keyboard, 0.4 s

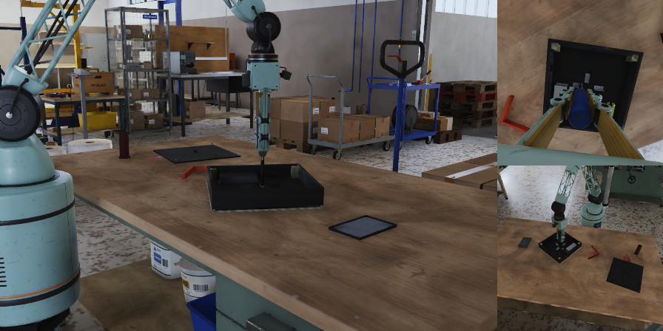R 43 260 1485, 0 100 0, 13 0 -99, 31. Base. Camera 419, 0 22 98, 100 0 0

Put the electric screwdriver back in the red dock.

> a1 r4 x10
